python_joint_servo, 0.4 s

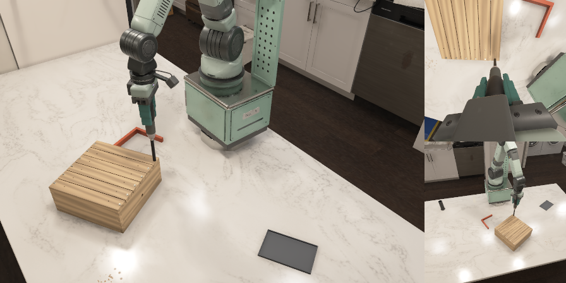R joints -21 15 -6 126 3 40 59, 348 68 273, -1 1 -100, -73 -69 0, 34. Camera 762 914 913, -48 -62 -62, -79 61 0
arm.servo_j([-0.358, 0.262, -0.101, 2.194, 0.053, 0.699, 1.033])
arm.gripper.move(0.034)

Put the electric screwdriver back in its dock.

arm.servo_j([-0.362, 0.204, -0.105, 2.168, 0.041, 0.779, 1.044])
arm.gripper.move(0.000)
